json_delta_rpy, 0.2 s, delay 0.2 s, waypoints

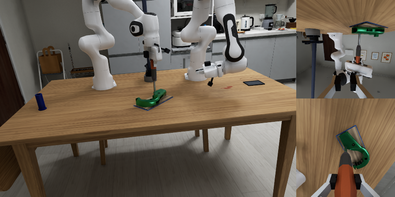R 359 -5 219, 0 1 -100, 97 26 0, 30. L 339 275 139, -25 -96 -14, 97 -25 0, 16. Camera 1608 -130 519, -92 6 -38, 9 99 -7

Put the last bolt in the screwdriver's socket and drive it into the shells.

{"right": {"position": {"x": -0.6, "y": -0.4, "z": -5.5}, "rotation": {"roll": 0.3, "pitch": -0.1, "yaw": 0.4}, "grip": 0.00}, "left": {"position": {"x": 0.0, "y": -0.7, "z": -1.0}, "rotation": {"roll": 0.0, "pitch": 0.1, "yaw": 0.0}}}
